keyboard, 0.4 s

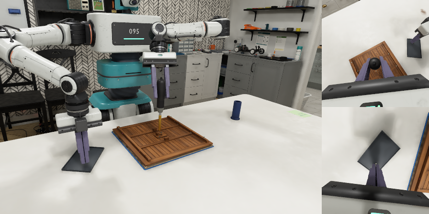R -240 427 626, 2 100 1, 88 -3 47, 2. L 10 252 802, 9 87 -48, -98 0 -18, 34. Base. Camera 457, 1 35 94, 100 -3 0

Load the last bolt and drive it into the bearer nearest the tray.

R> d31 r21 w25 i10 e17 l12 x1 L> x34
